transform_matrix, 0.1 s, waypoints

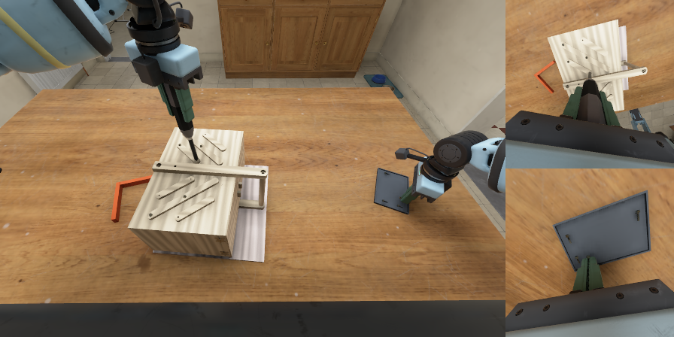R 496 -459 27, -1 0 -100, 87 -50 -1, 2. L 526 139 316, -1 0 -100, -51 -86 0, 29. Base. Camera 177 -1 571, 62 0 -78, -1 -100 0
right matrix: 0.500 0.866 -0.006 0.496 0.866 -0.500 0.001 -0.459 -0.002 -0.005 -1.000 0.027; gripper: 0.002
left matrix: 0.862 -0.507 -0.005 0.526 -0.507 -0.862 0.002 0.139 -0.005 0.001 -1.000 0.316; gripper: 0.029
base: 0.000 0.000 0.000

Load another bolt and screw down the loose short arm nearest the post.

right matrix: 0.500 0.866 -0.006 0.497 0.866 -0.500 0.001 -0.460 -0.002 -0.006 -1.000 0.026; gripper: 0.000
left matrix: 0.862 -0.506 -0.003 0.526 -0.506 -0.862 -0.002 0.139 -0.001 0.003 -1.000 0.310; gripper: 0.000
